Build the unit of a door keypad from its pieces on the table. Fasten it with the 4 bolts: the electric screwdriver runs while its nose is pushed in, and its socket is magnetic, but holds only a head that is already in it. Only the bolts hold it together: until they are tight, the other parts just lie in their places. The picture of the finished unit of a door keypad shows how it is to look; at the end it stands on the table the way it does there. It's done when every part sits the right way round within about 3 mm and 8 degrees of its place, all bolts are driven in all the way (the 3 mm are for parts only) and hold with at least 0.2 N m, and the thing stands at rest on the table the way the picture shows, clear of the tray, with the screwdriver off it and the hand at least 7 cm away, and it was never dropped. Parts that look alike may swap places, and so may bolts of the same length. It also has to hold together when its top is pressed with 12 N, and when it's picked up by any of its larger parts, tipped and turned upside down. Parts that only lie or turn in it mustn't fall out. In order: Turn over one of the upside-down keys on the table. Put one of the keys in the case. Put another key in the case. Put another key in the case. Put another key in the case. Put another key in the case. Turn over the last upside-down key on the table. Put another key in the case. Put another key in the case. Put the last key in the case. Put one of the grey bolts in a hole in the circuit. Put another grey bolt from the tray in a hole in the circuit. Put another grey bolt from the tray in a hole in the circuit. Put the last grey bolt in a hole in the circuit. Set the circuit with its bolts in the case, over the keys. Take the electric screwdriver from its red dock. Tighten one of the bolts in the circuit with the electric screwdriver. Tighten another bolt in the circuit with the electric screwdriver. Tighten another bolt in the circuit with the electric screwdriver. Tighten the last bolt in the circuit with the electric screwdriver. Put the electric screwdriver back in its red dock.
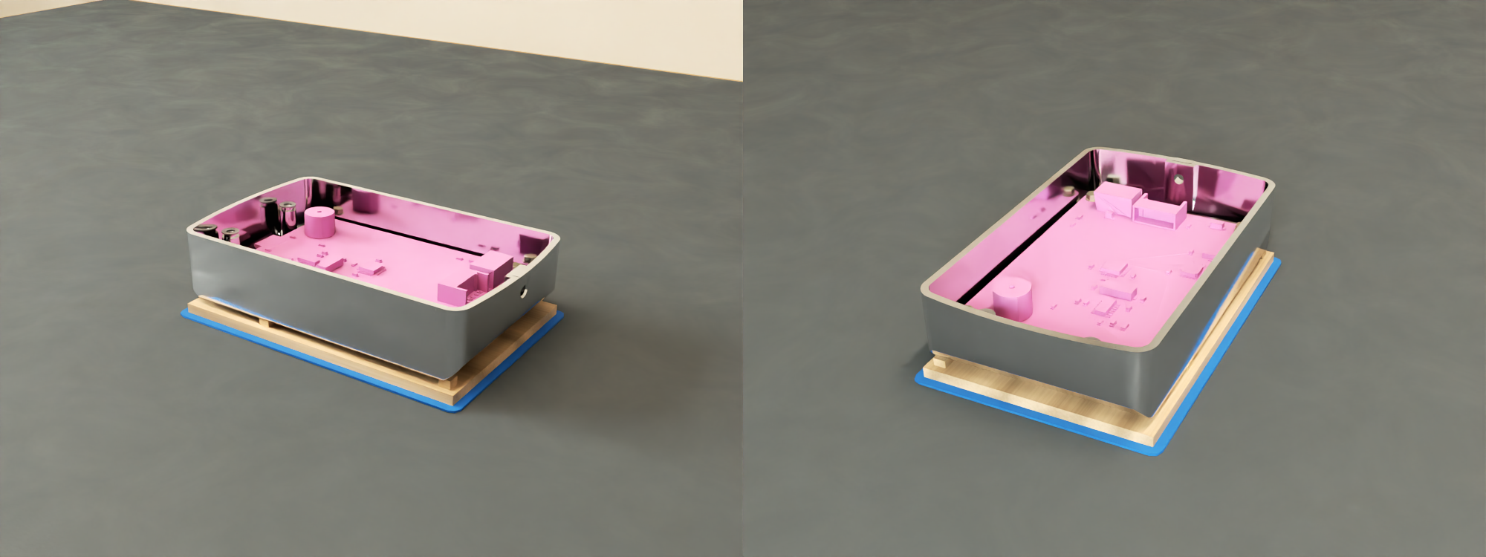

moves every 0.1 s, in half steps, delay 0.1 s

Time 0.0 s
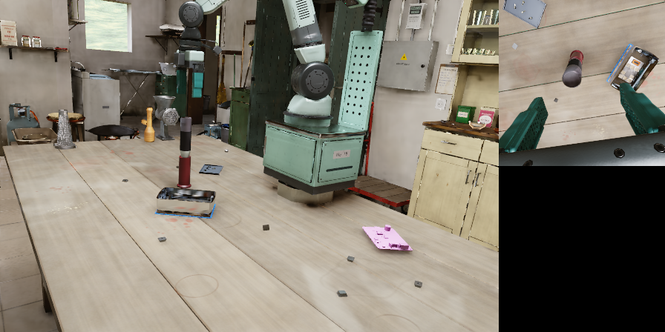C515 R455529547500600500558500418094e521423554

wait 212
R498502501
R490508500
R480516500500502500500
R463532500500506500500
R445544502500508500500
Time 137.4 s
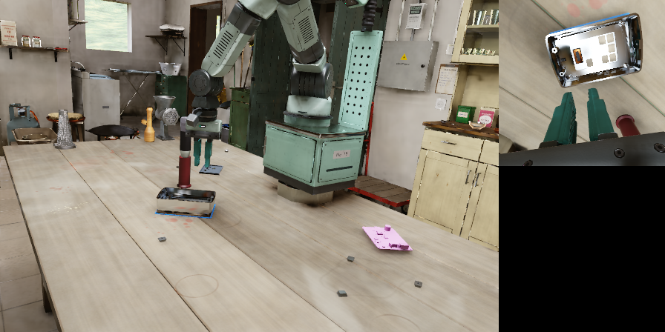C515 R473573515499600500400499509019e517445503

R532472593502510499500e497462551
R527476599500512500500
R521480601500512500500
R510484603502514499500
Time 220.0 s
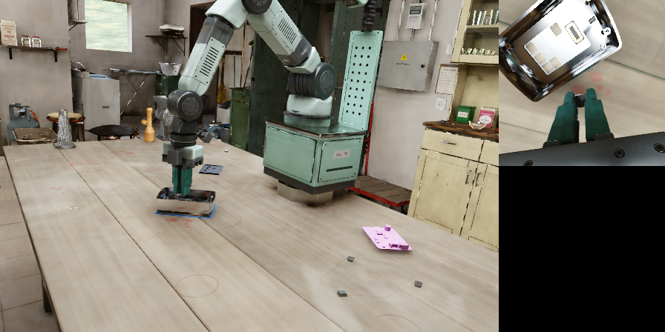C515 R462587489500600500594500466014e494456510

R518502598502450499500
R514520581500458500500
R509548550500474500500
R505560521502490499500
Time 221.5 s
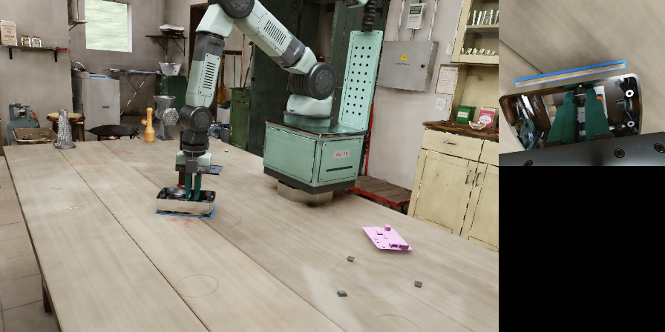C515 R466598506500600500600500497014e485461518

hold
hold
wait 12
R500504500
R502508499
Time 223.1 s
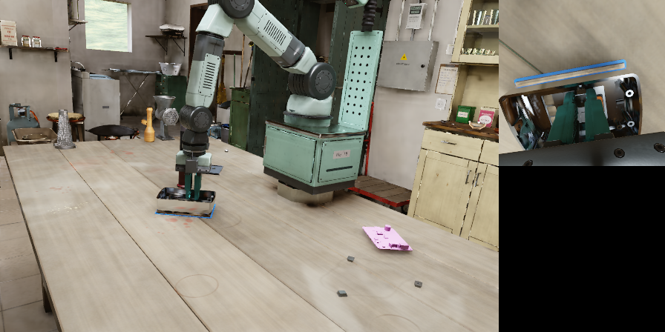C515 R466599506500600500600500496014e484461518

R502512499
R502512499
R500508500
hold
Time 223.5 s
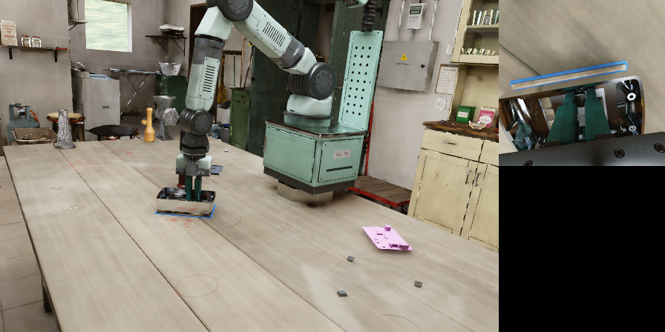C515 R466601506500600500600500496014e484463517

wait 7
R500500500500500500515
R500500500500500500505
hold
hold
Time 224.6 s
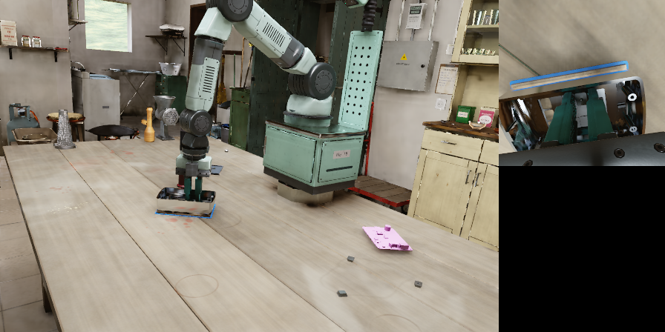C515 R466601506500600500600500496019e484463517

hold
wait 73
R500492500
R500478500
R500454500
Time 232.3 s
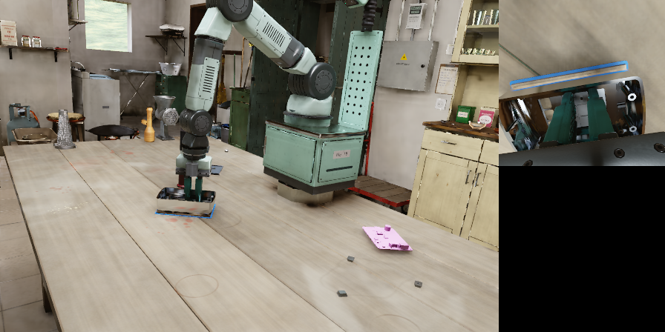C515 R466599506500600500600500496019e485461518

R500430497500500500504
R524432482500496500500
R555452463500488500500
R577476450500484500500
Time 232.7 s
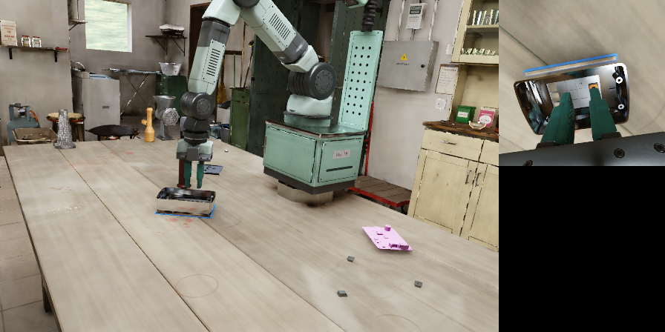C515 R472586502500600500600500501023e494450518

R580494447500484500500
R585502447502484499500
R588504444502484499500
R587504443500484500505
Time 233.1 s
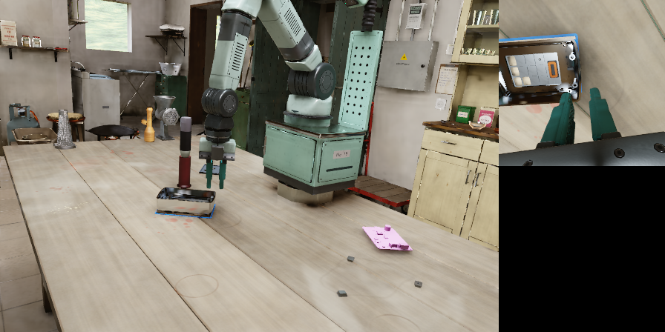C515 R487585492500600500599500511023e505448507

R587502443499484498504
R587502443499482498500
R585502444500484500500
R588504444500484500500
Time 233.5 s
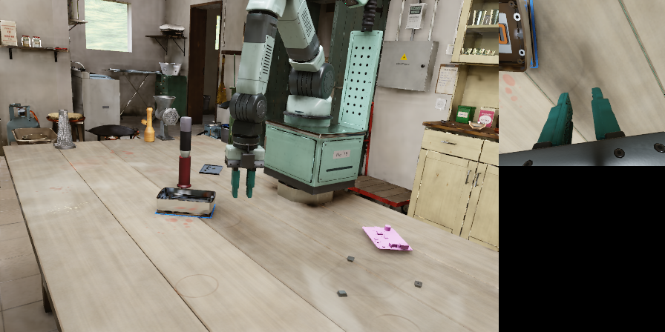C515 R505586479500600500597500523027e519449498

R588504444500482500503e574506462
R585502444500482500500
R584502442500484500504
R584502445499484498500
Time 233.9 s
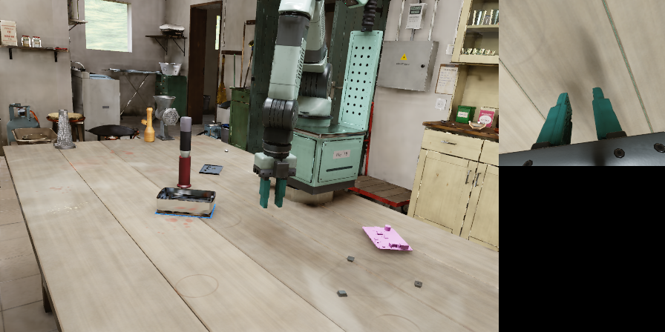C515 R526587465499600500593500537031e534450490

R584502445499484498500
R584504445500484500500
R584506445500484500504
R587506443500482500500
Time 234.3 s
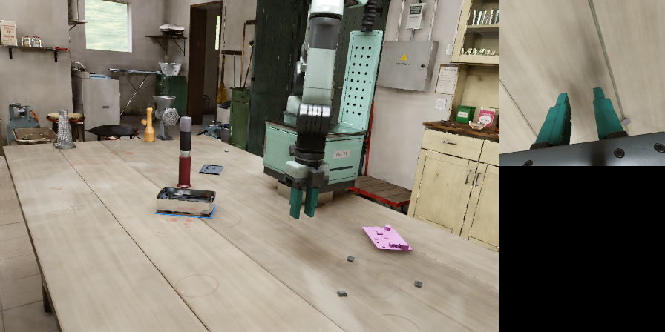C515 R542587455500600500589500546035e547454485

R586508445500484500500e563524482
R584514449499484498500
R575522456499486498500
R551526468500490500500
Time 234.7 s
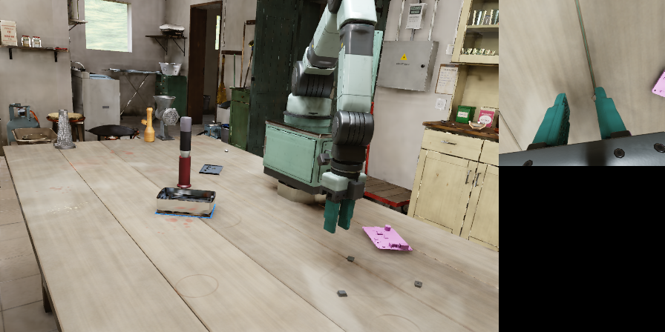C515 R560590444500600500583500556035e559460481

R527528483500494500500
R510520493
hold
hold
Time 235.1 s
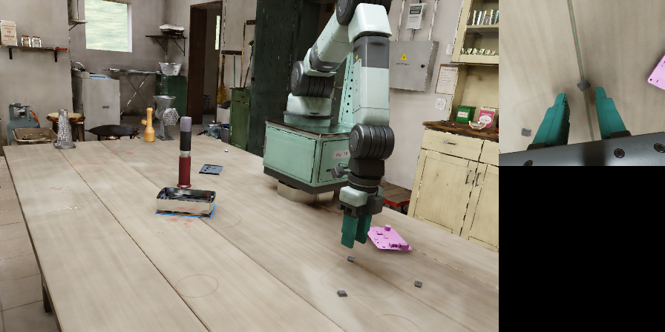C515 R565594440500600500580500560035e562464479

hold
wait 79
R500502500500506500500
R500506500500514500500
R501508502500528500500
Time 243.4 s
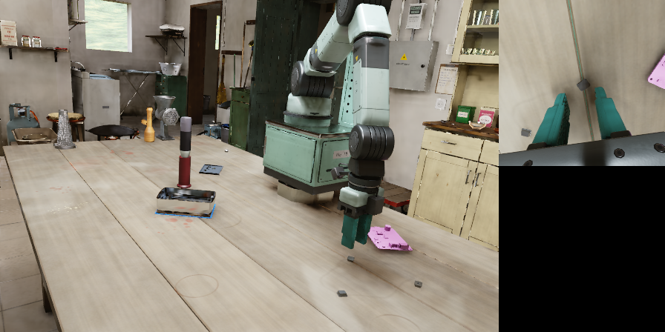C515 R565595440500600500582500557035e562464479

R501510502500544500497
R501512502500558500507
R500512503500564500500
R500512503500566500500
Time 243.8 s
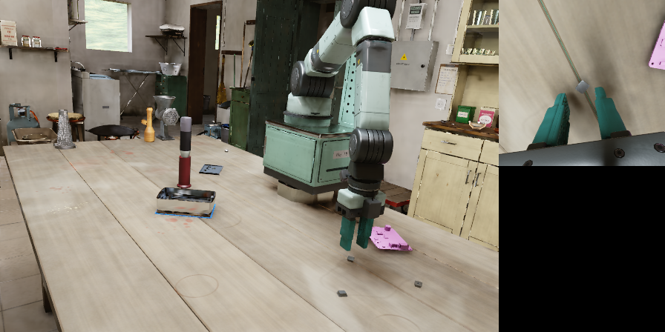C515 R566597441500600500597500525032e566466478

R500512503500566500497
R500512503500566500500
R501512502500566500496e530512501
R501520502500552500500
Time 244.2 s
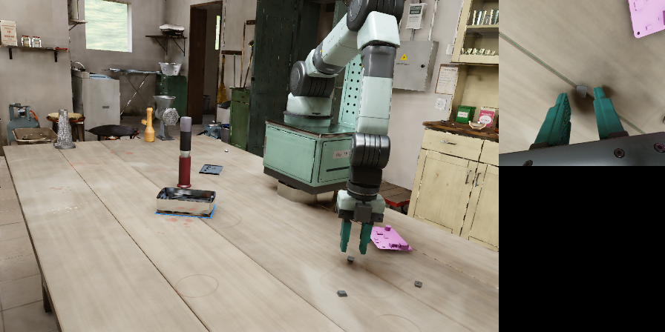C515 R565599441500600500597500476028e571468478

R501530502500536500500
R498528501500518500500
R498516501498506501500
R500508500
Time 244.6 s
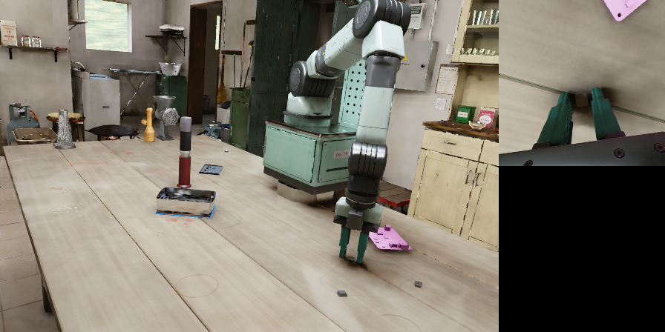C515 R565605441500600500589500454028e572472476

R500506500
R500504500
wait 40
R500502500500500500500
R500498500500502500500
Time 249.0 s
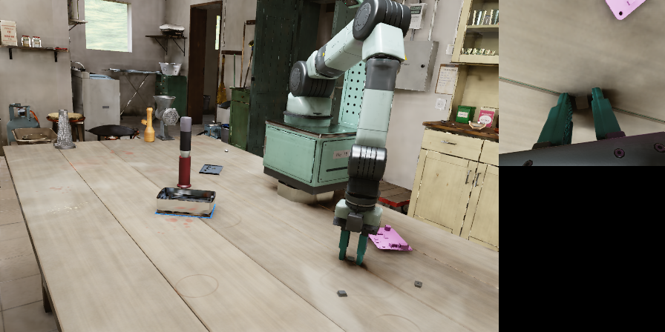C515 R566605441500600500589500454028e572473476

R500494500
hold
hold
hold
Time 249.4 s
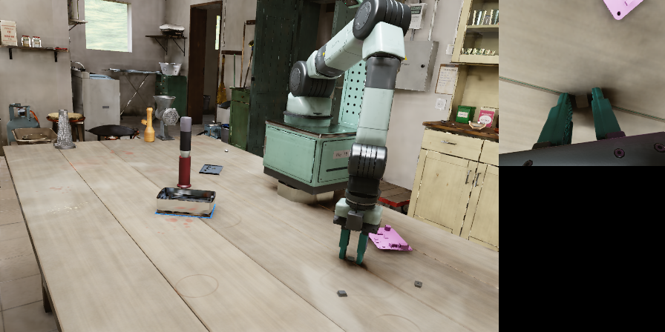C515 R566604441500600500589500454028e573472476

hold
hold
hold
hold
hold
R500500500500500500483
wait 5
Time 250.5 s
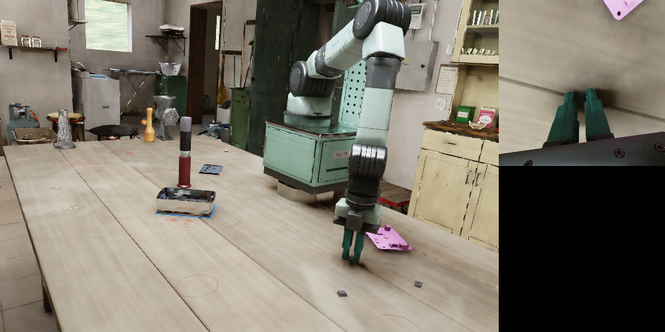C515 R566605441500600500589500454014e573472476

R500500500500500500496
R500500500500500500505
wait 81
R500496500
R502484499
R497468500
R486446505500498500500
R467436516500496500500
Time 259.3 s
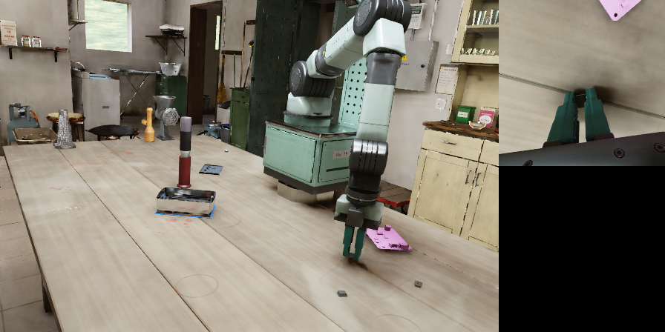C515 R564598442500600499589500454014e572467479

R441450530500494500500
R419472541503490500500
R408486547503488500500
R405492549500488500500
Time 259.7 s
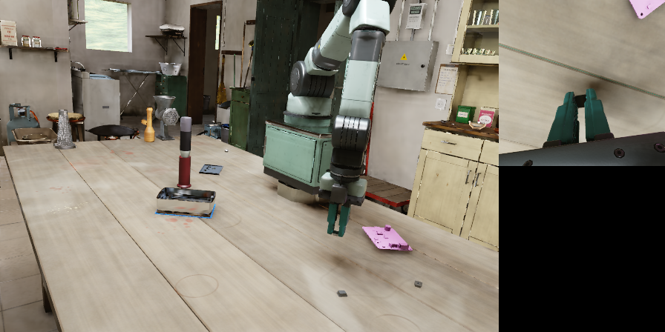C515 R551590449500600500591500459014e559457483

R402496548500488500500
R403496547500490500500
R406496548500490500500
R408494547500488500500
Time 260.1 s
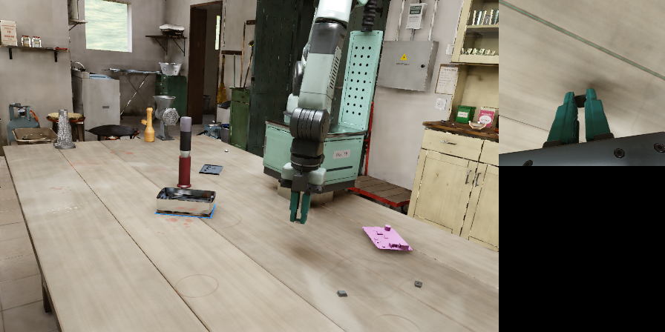C515 R528589460500600500595500468014e540454486

R408494547501488502500
R403494550501490502500
R402494553500490500500
R401494551500488500500
